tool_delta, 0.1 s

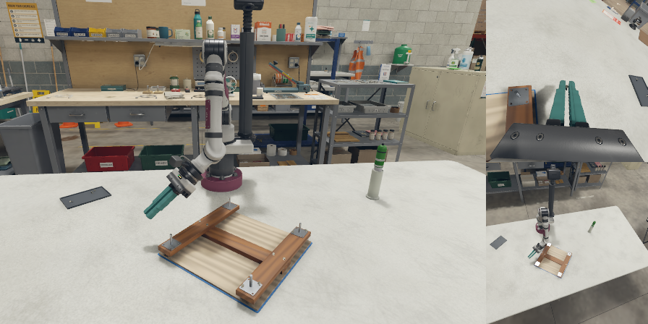R -249 424 697, -70 62 -35, -60 -25 76, 6. Camera 1278, 1 36 93, 100 -2 0

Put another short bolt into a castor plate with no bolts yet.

R503469485492516507494
